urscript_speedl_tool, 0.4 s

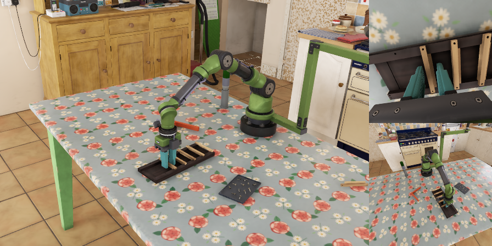R -48 793 1291, 2 100 -1, 74 0 68, 27. Camera 814, 1 43 90, 100 -2 0

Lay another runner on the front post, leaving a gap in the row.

speedl(in_tool([-0.006, 0.005, -0.024, 0.00, 0.00, -0.01]), a=5)
rq_move(181)
